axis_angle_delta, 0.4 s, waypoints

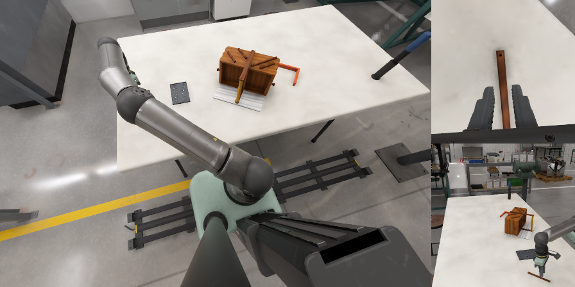R 610 387 47, -10 9 -99, 70 71 -1, 21. Base. Camera -10 134 624, 39 -11 -91, -28 -96 0

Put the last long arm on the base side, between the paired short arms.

position: 0.0 0.0 -3.4; rotation: 0.95 -0.27 0.15 0.4
base: 0.0 0.0 0.0
